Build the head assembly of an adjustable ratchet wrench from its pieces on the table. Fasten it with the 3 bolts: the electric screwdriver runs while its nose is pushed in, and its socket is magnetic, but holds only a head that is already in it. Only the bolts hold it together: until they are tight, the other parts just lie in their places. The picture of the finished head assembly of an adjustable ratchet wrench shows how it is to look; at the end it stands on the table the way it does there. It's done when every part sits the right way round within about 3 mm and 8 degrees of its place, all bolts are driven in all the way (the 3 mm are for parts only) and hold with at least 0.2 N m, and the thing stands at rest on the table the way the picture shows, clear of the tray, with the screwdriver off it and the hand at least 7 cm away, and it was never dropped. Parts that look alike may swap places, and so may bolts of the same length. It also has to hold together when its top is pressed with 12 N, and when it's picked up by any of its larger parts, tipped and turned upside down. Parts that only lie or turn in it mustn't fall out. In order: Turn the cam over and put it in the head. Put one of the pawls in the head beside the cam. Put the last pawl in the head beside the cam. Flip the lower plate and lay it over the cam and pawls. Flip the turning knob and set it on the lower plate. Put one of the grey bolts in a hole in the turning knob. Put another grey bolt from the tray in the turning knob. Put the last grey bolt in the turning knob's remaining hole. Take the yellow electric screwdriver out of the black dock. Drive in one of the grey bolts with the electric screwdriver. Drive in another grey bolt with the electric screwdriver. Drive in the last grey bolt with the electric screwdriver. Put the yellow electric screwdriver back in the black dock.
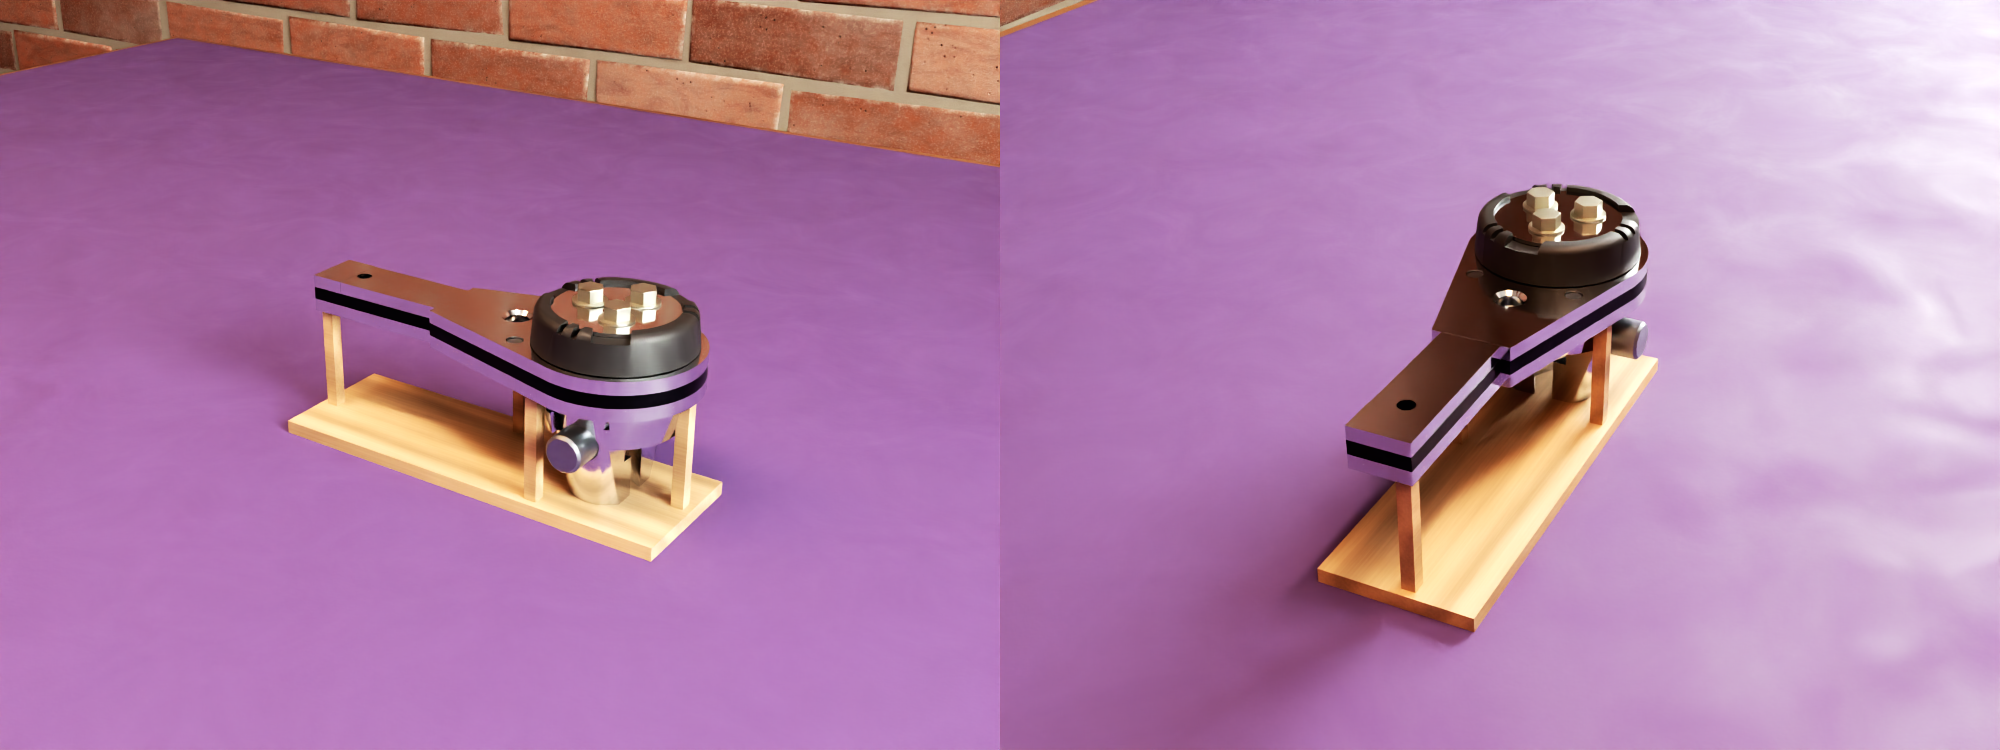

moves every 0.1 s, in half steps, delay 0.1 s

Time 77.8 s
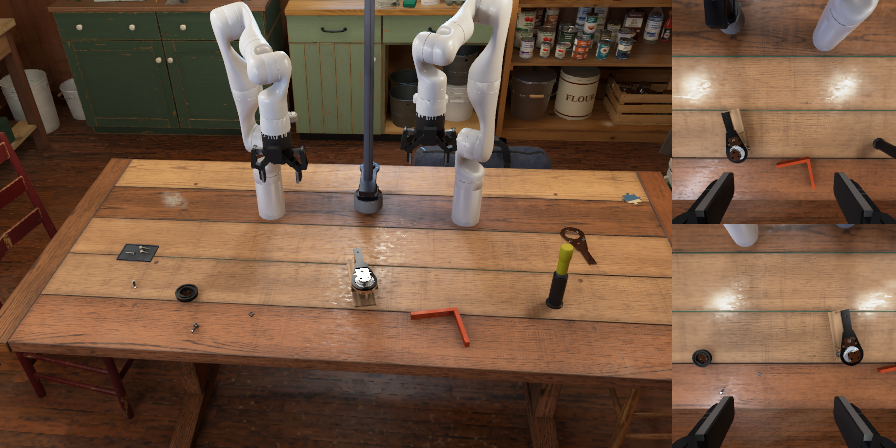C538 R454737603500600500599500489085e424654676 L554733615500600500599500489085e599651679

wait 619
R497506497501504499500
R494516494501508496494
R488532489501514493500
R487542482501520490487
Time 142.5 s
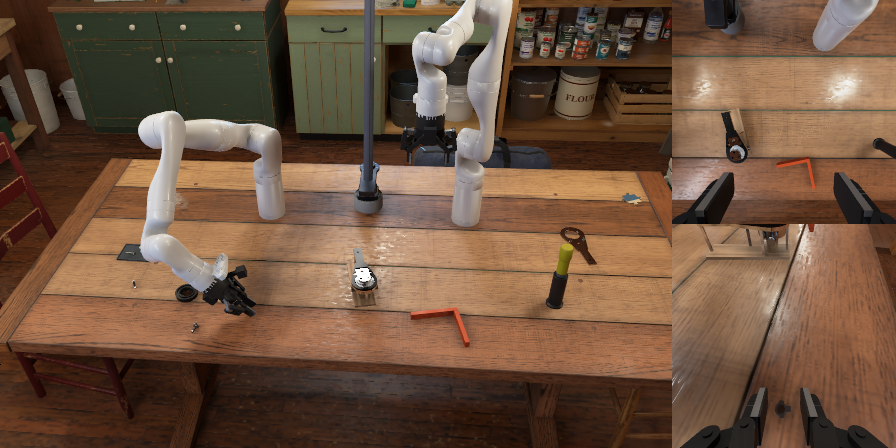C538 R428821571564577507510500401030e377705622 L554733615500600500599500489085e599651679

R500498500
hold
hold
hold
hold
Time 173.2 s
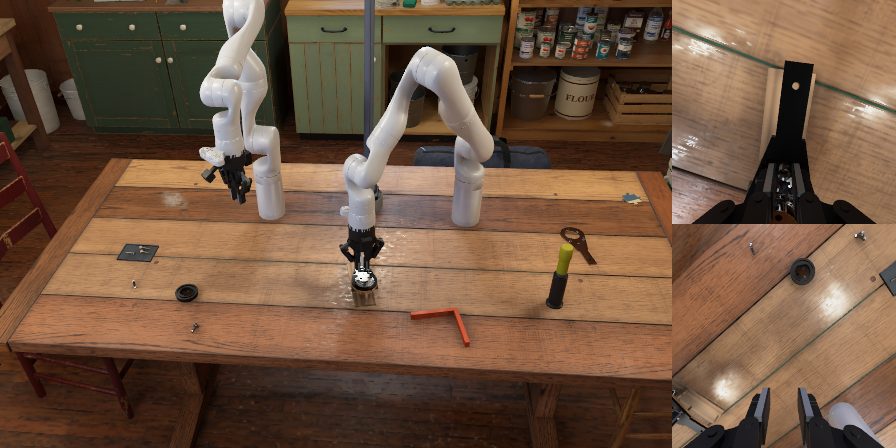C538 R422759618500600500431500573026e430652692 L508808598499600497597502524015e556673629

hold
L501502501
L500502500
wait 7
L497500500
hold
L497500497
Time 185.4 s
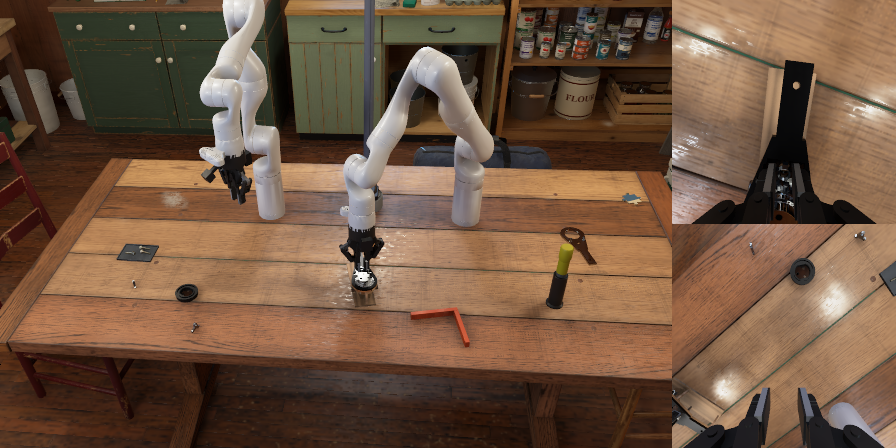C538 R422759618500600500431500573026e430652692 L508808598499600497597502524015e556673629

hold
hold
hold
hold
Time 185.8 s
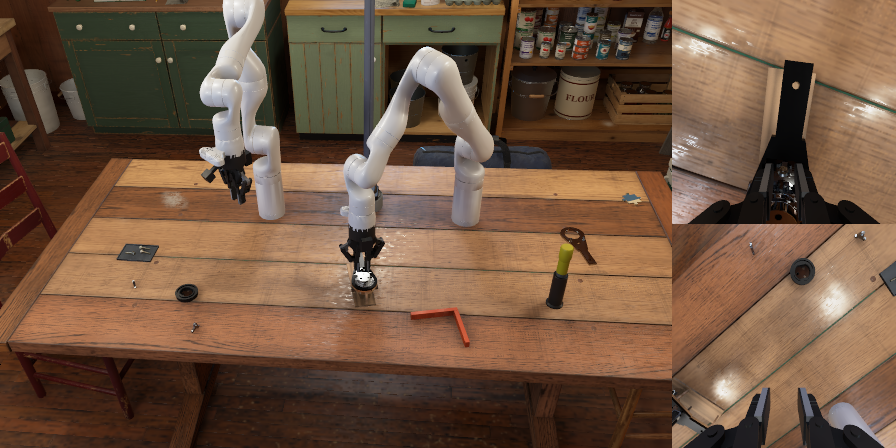C538 R422759618500600500431500573026e430652692 L508808598499600497597502524020e556673629

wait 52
R497502500 L500498500
R490508499500496500500 L500494500e496496510
R476516499500492500503 L503484500500498500500
R457526495500486500500 L511474500500496500500
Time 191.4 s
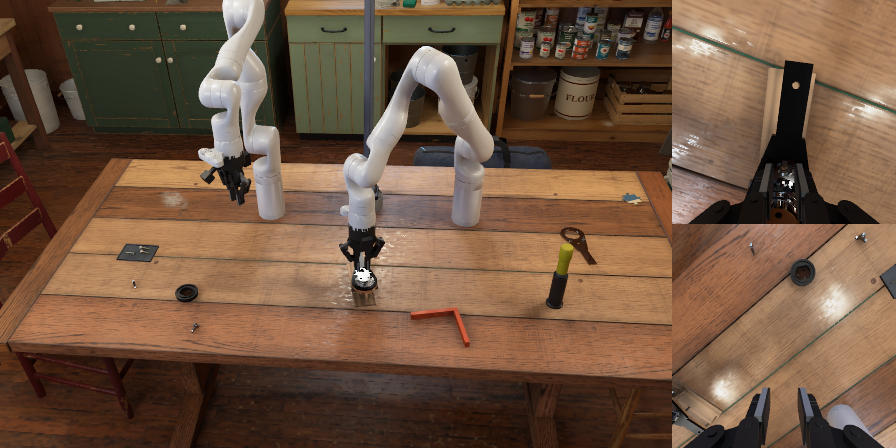C538 R420761618500600500429500571028e430652691 L508807598499600497597502525020e556672630

R439536491500480500496 L525464500500492500500
R425546489500474500500e471506455 L541460501500486500500
R418550487500472500494 L552456500500480500500
R416552489500472500500e452510454 L564456497500476500500
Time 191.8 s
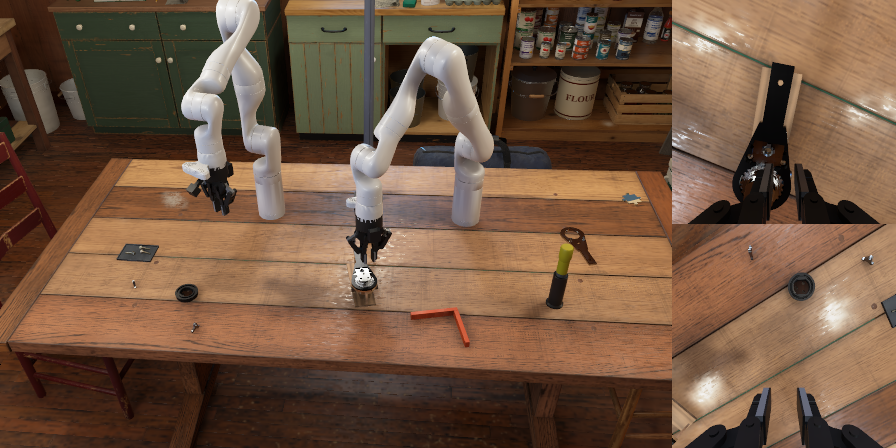C538 R405770616500600501418500557022e425653682 L516798598499600497594502534020e563666635

R415550490500472500500 L574456499503474500500
R414552489499472501500 L582456501503470500500
R412554487499472501500 L586452500503468500500
R411556486499470501500 L589452503503468500500
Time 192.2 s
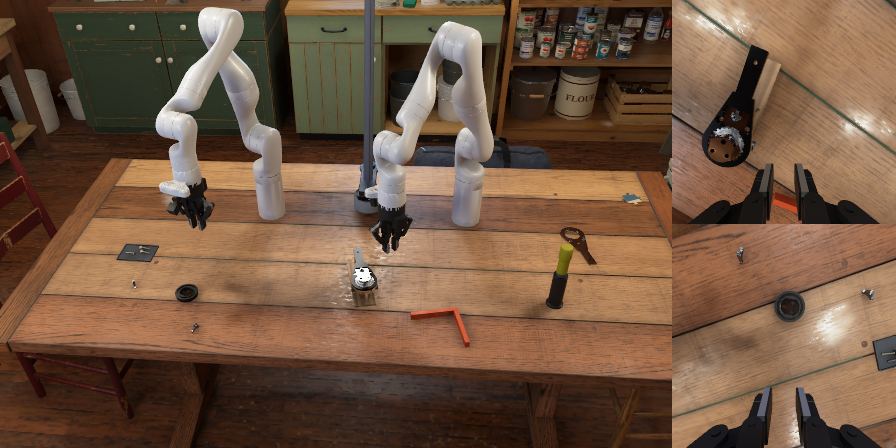C538 R384783613500600501406500535022e413656671 L535787598499600498583502556020e576659644

R408556483499468501497 L592454503501468499500
R411556486500468500500 L589454503501468499500
R414554489500470500506 L588454501501468499500
R415552490499472501500 L591454501501468499500
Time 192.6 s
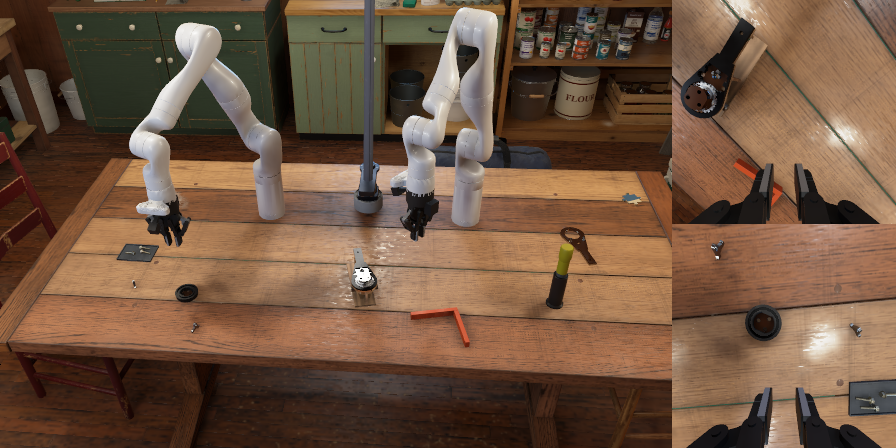C538 R367793611500600501401500515018e398663661 L552778599500600498569501572020e587654655

R416552489499472501500 L588454504501468501500
R418554487499472501500 L584456503501468501500
R421552487499472501500 L581458503501470499500
R422550489500472500500 L581458503503470497500
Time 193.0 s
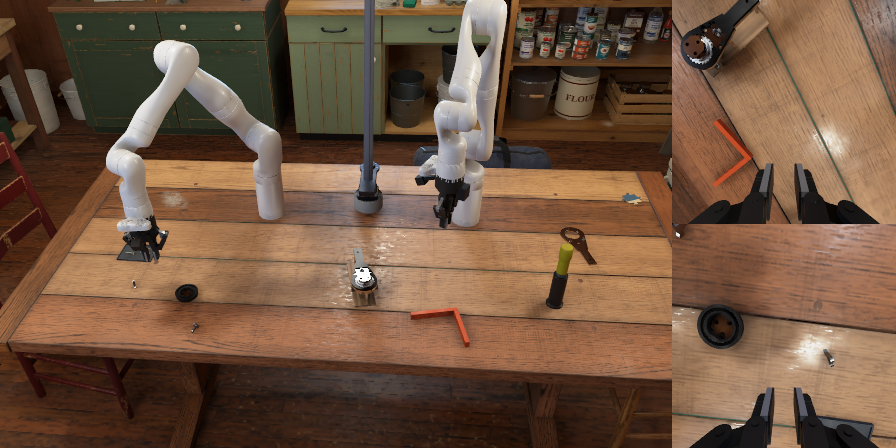C538 R349805608500600501400500494018e383673656 L570769600499600499550502586020e594652666

R426548490500476500497 L582456501501470499500
R443546493499482501500 L576462501501472499500
R463538495499488501500 L566468500501478499500
R482524496 L545478499501484499500
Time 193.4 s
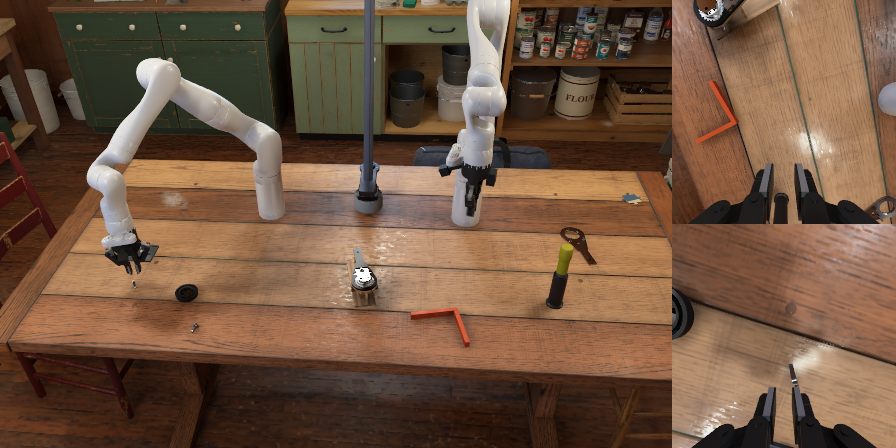C538 R337814607500600501402500479015e372682653 L586761601500600499532501595020e597652673

R491510497499498501500 L527486498501490499500
R499504499 L513494498
L508496497500498500500
hold
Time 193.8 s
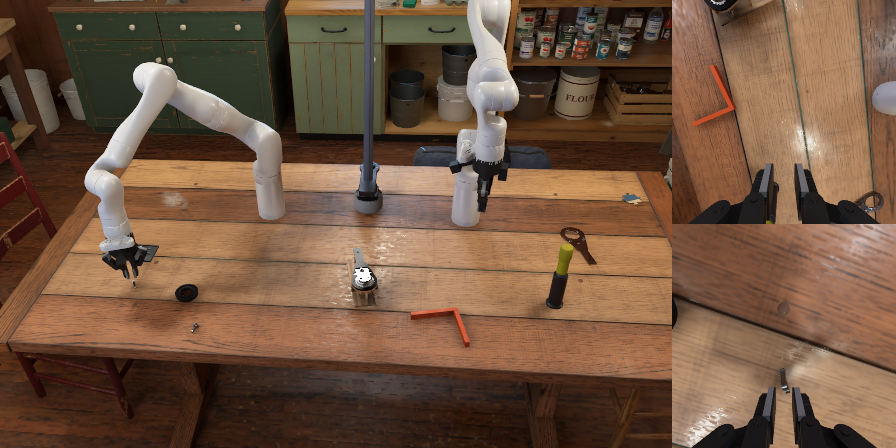C538 R336816606500600500402500478015e371683652 L590758600500600500528500596020e597651674

hold
hold
hold
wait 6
R499506499
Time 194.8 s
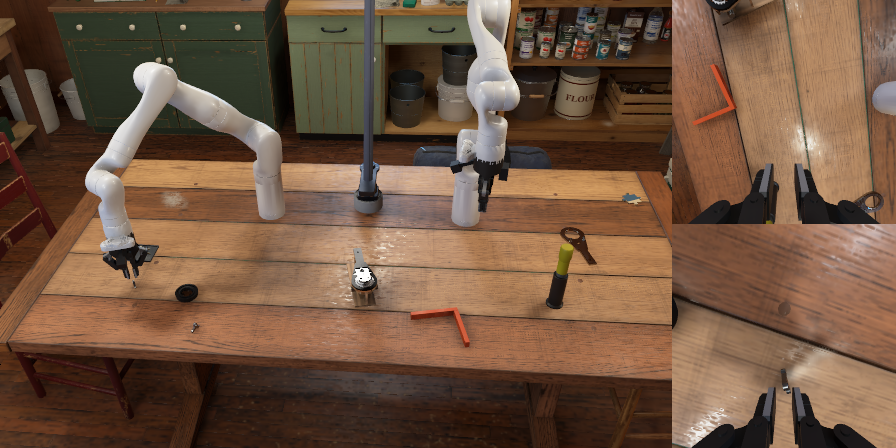C538 R336816606499600500402500478015e371683652 L590758600500600500527500596020e597651674

R499512499
R499518501
R500520503
R501520501
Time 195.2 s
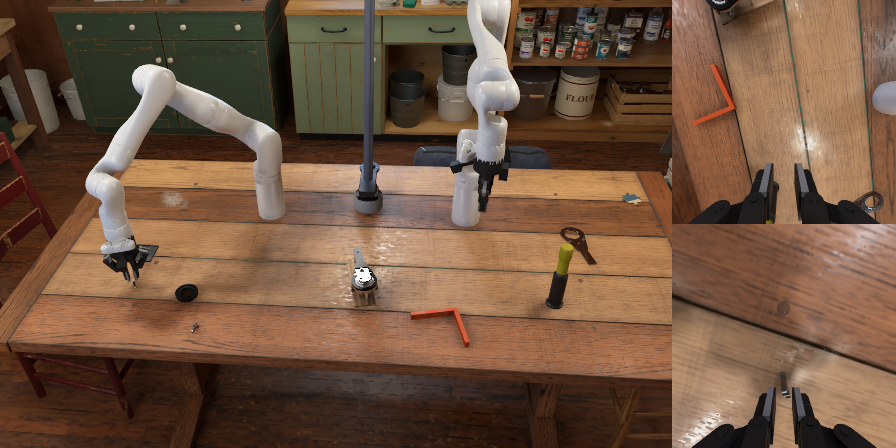C538 R335820607500600500402500478015e369685651 L590758600500600500527500596020e597651674

R500518500
R497510497
R494504497
R490498496500502500500
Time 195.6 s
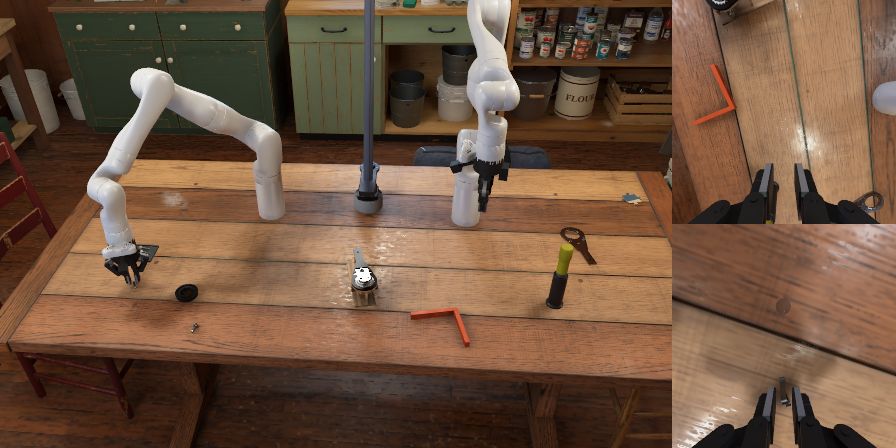C538 R335822606500600500402500478015e368686650 L590758600500600500527500596020e597651674

R489498497500502500505
R492500500
R493502502500500500507
R494504500
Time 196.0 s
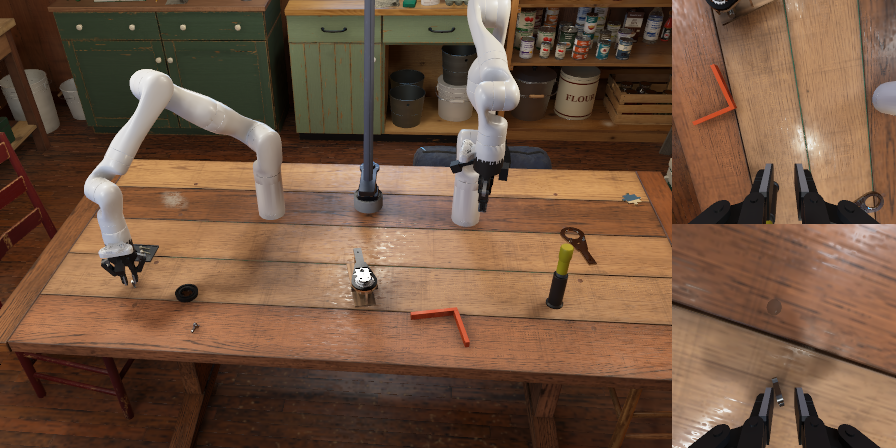C538 R333822606500600500402500479022e367687650 L590758600500600500527500596020e597651674

R497504500500500500506
R499504499
R499504499500500500505
hold
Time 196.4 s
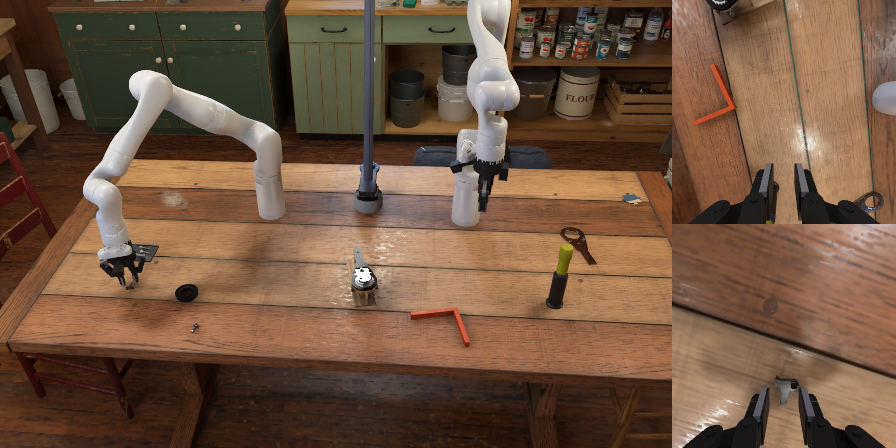C538 R332823606500600500402500479032e367688650 L590758600500600500527500596020e597651674

R497502500500500500503
R497502500
hold
R500502500
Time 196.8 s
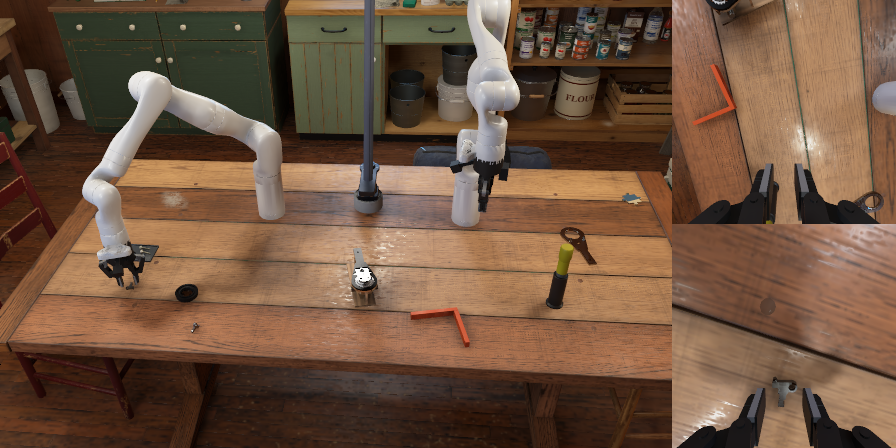C538 R332823606500600500402500479035e367688650 L590758600500600500527500596020e597651674

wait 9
R500502500
R499506499
R500510497
R500508497
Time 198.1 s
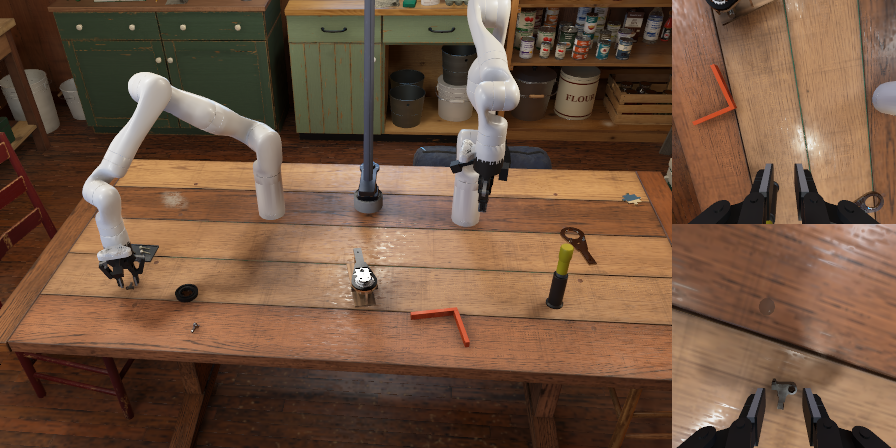C538 R332825605500600500402500479035e366689649 L590758600500600500527500596020e597651674

R500504497
hold
R500502500
hold
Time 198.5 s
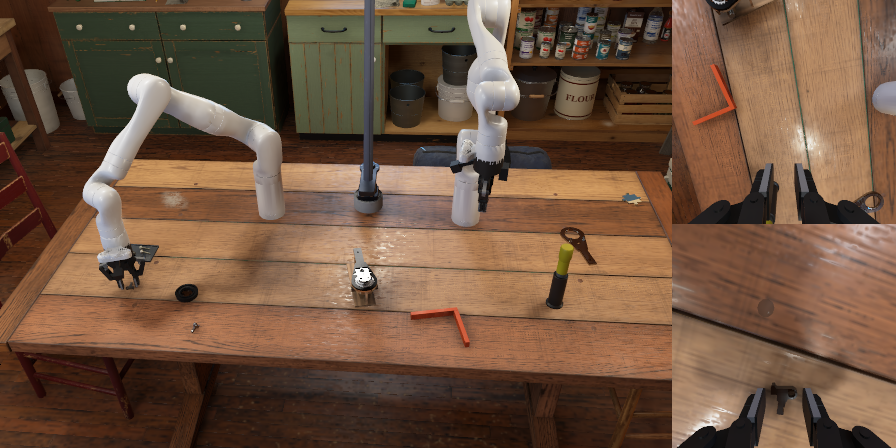C538 R332825605500600500402500479035e366690649 L590758600500600500527500596020e597651674

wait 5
R500500500500500500483
hold
hold
hold
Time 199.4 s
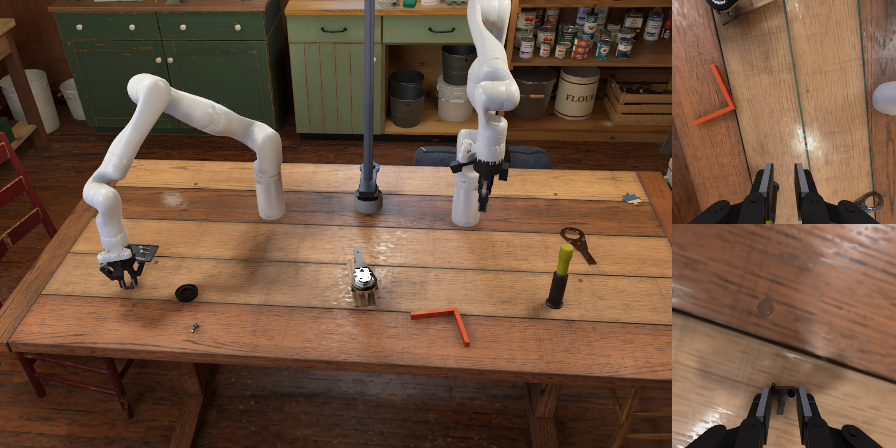C538 R332825605500600500402500479023e366690649 L590758600500600500527500596020e597651674

hold
hold
R500500500500500500490
hold
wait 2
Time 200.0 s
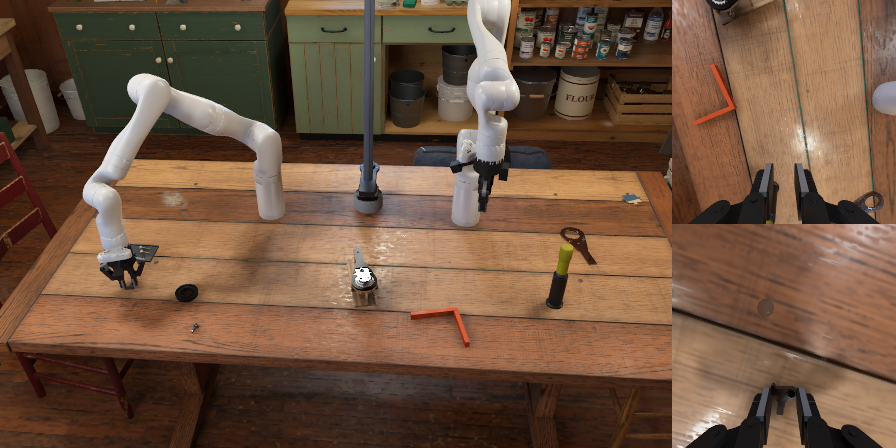C538 R332825605500600500402500479023e366690649 L590758600500600500527500596020e597651674

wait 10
R500494500
R501488499
R510480498
R521476498
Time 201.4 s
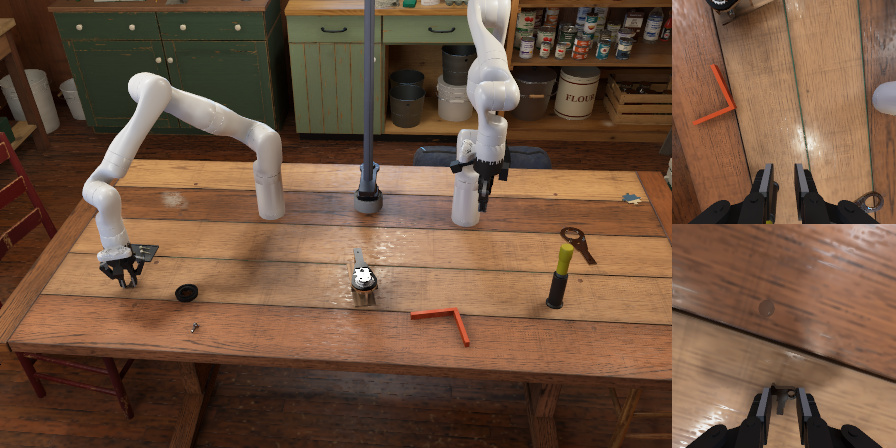C538 R333823605500600500402500479023e367688650 L590758600500600500527500596020e597651674

R544476498
R562478496
R582484496
R592488494
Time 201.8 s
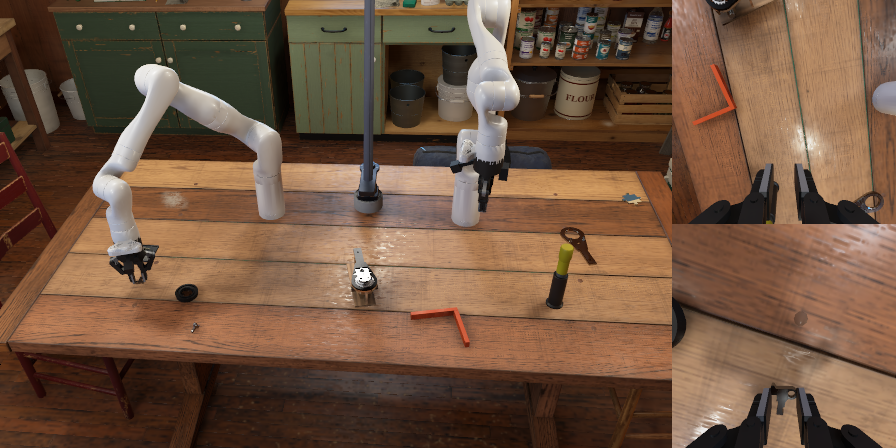C538 R345818604499600500402500479023e375681650 L590758600500600500527500596020e597651674

R600490494
R597488494
R593488495
R592490494
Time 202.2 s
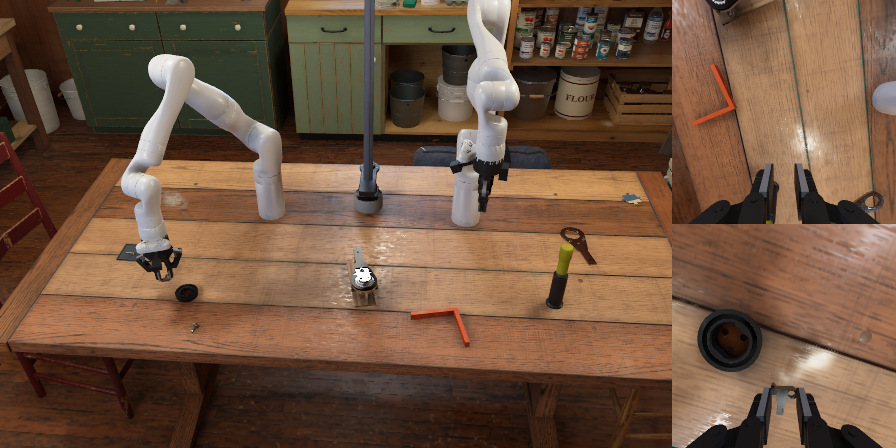C538 R366816603499600500402499479023e387675648 L590758600500600500527500596020e597651674

R595490494501502499500
R597490494
R600492497
R603492497
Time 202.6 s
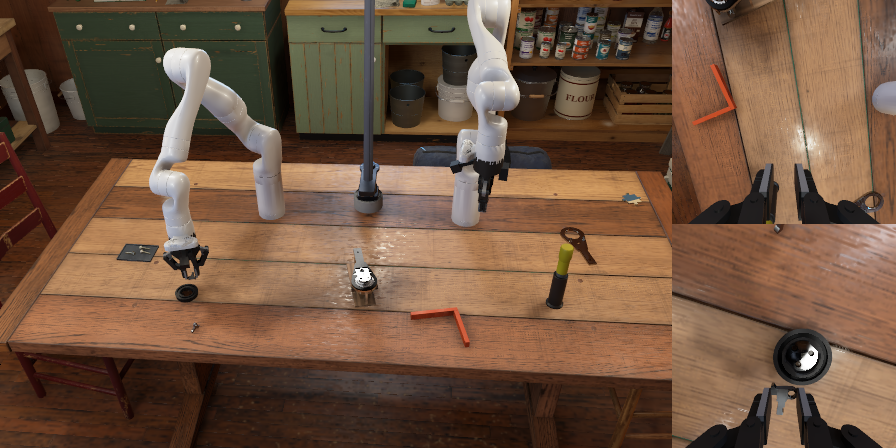C538 R387814602500600501402500480023e399670646 L590758600500600500527500596020e597651674

R603492494
R603490494
R602492495
R603492494
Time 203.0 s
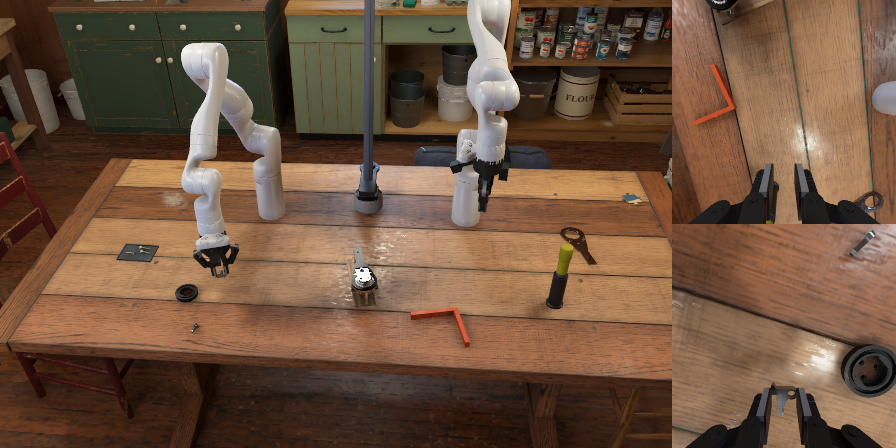C538 R409812601500600501402500480023e412667645 L590758600500600500527500596020e597651674

R603492494500502500500
R603490494
R600490494
R602492492
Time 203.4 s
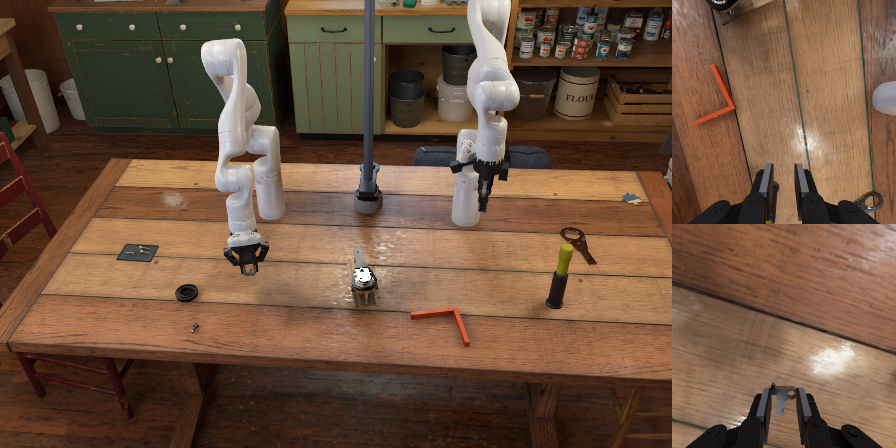C538 R431810600499600501402499481023e424665644 L590758600500600500527500596020e597651674

R600494491
R599492493
R599492495501502499500
R602492492
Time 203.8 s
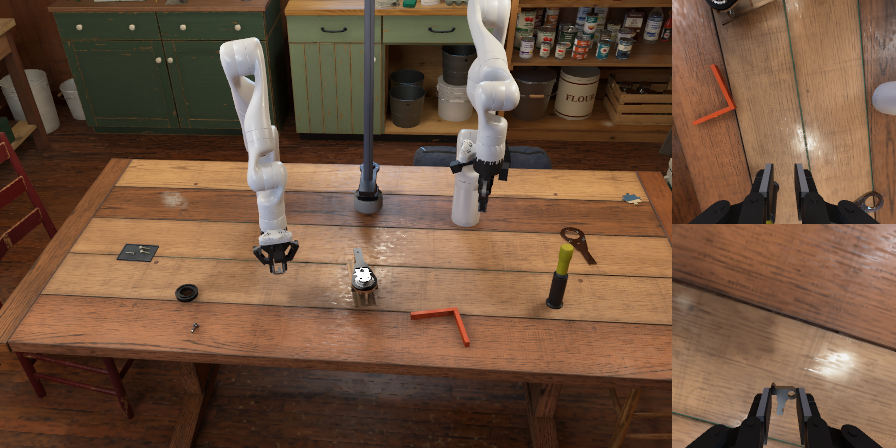C538 R452809599500600501402500482023e436666643 L590758600500600500527500596020e597651674

R596494493
R592492494
R593490495
R599490495
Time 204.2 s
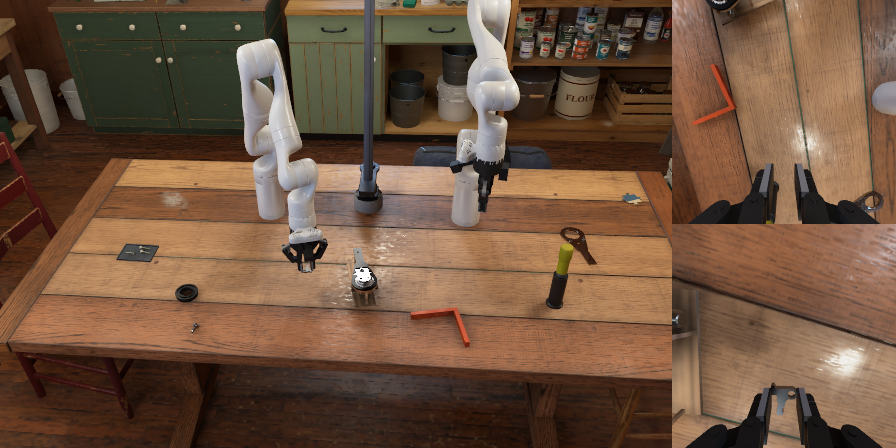C538 R476806598500600501402500482023e447667642 L590758600500600500527500596020e597651674

R600490494e548514491
R599490495
R595492497500502500500
R588496498
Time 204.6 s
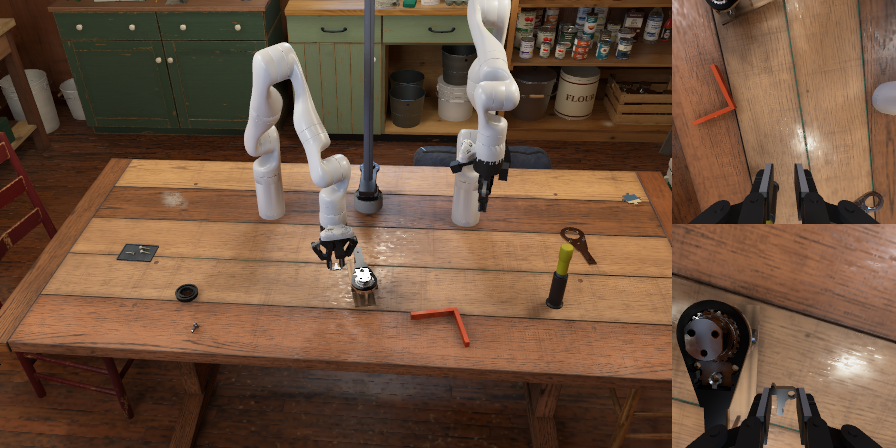C538 R496804597499600501401500483023e457671640 L590758600500600500527500596020e597651674

R565504496
R544510495
R524510495
R510506498
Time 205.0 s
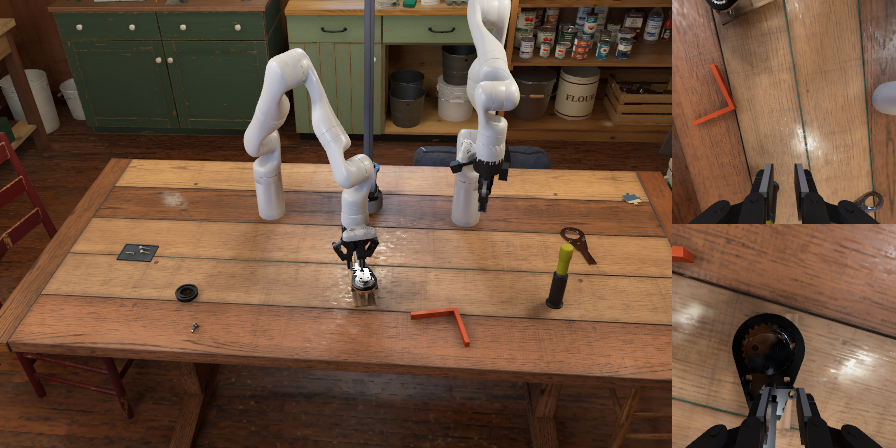C538 R505806596499600501401500483023e464674638 L590758600500600500527500596020e597651674

R501504499
hold
hold
hold
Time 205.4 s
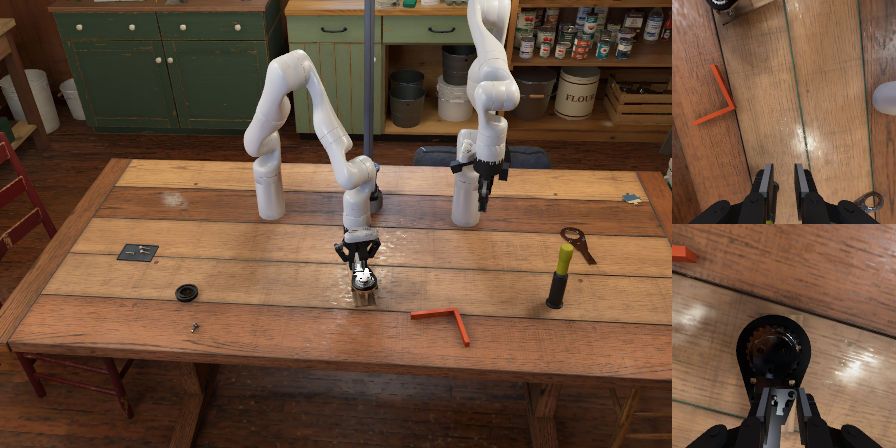C538 R505807596500600501401500483023e464674638 L590758600500600500527500596020e597651674

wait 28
R499504499
R497506500
R497508500
R500508500
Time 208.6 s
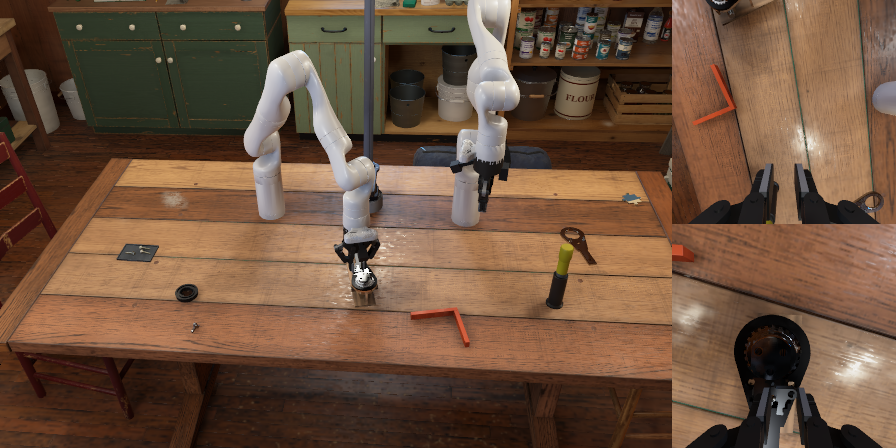C538 R505808596500600501401500483023e464675638 L590758600500600500527500596020e597651674

R500508500
R500506500
hold
R499502501
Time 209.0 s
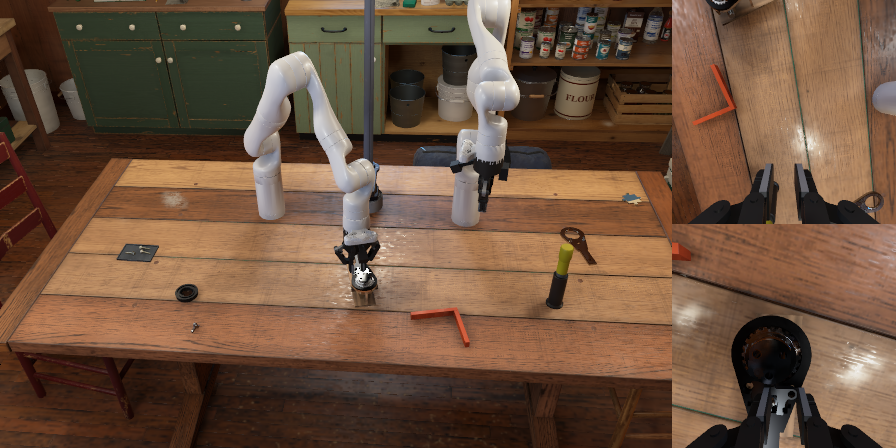C538 R505809596500600501401500483023e465675637 L590758600500600500527500596020e597651674

hold
R499500501
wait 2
R499500499
hold
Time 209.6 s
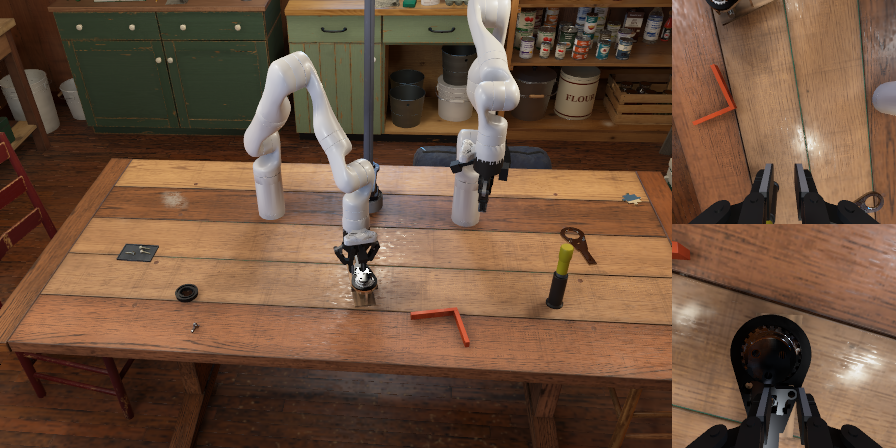C538 R504809596500600501401500483023e465675637 L590758600500600500527500596020e597651674

R499500499499500501500
hold
hold
R500500500
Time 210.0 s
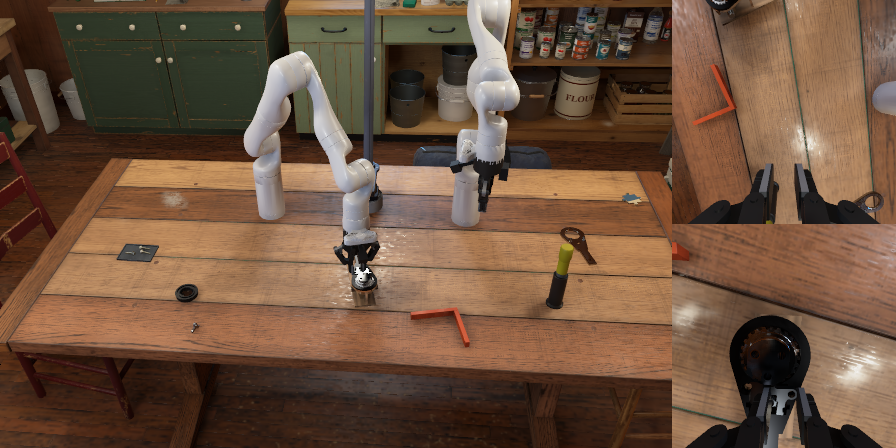C538 R504809596499600500401499483023e465675637 L590758600500600500527500596020e597651674

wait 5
R501500501500502500500
R503500500500506500500
R503500500500506500500
hold
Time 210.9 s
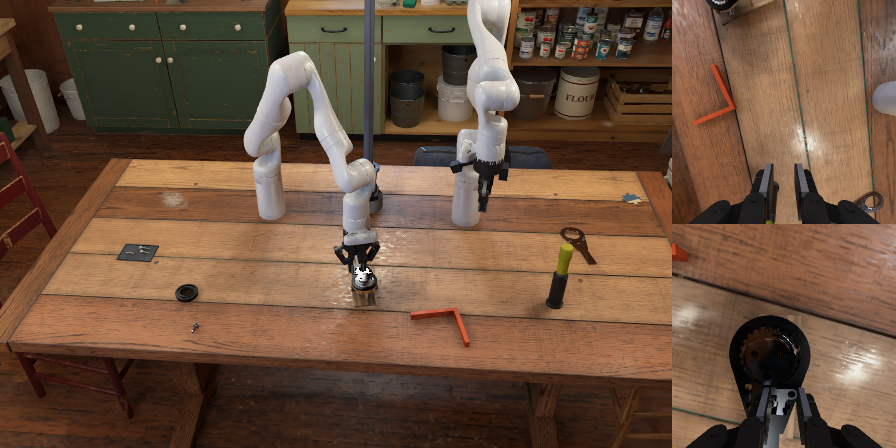C538 R505809596499600500401499486023e465675638 L590758600500600500527500596020e597651674

R500502500500502500514
R500500500500500500506
hold
R500500500
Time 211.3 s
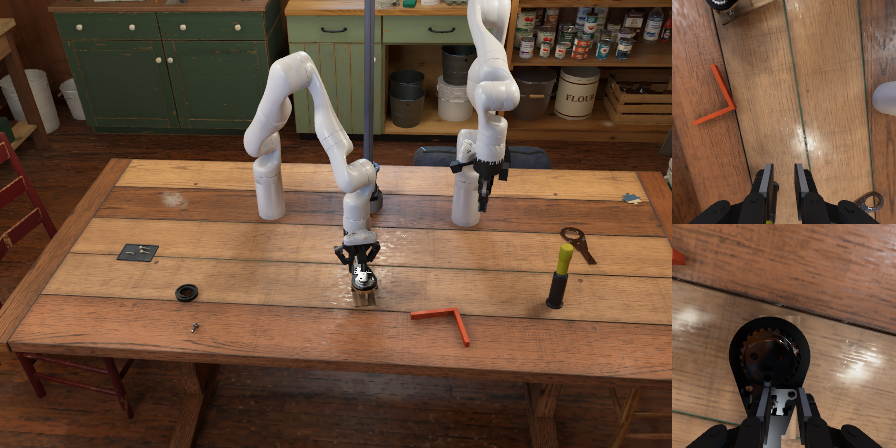C538 R505809596499600501401499486036e466675638 L590758600500600500527500596020e597651674

hold
hold
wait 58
R500496500
R500492500
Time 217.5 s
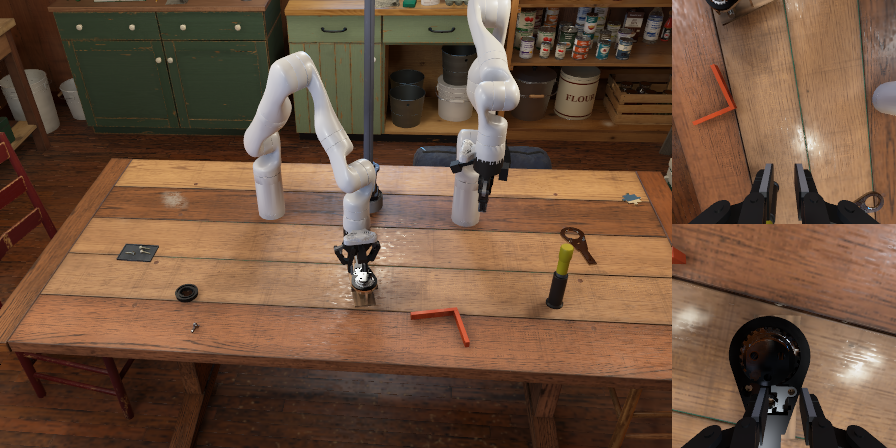C538 R504809596499600501401499486029e465675638 L590758600500600500527500596020e597651674

R496482496500498500500
R487476493500490500500
R473474485500480500504
R457476478501466499500
